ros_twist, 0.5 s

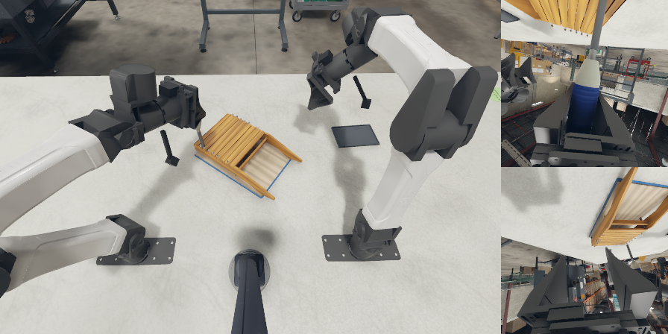R 447 -197 937, 19 62 -76, -96 29 -1, 70. L 361 134 969, 81 -46 -37, 50 87 1, 37. Camera -90 -1 1392, 55 -1 -84, -2 -100 0

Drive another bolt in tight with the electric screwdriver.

right_twist: {linear: {x: 0.000, y: 0.000, z: 0.000}, angular: {x: 0.00, y: 0.00, z: 0.00}}
right_gripper: {position: 0.070}
left_twist: {linear: {x: -0.007, y: -0.004, z: -0.006}, angular: {x: 0.01, y: 0.02, z: -0.03}}
left_gripper: {position: 0.027}
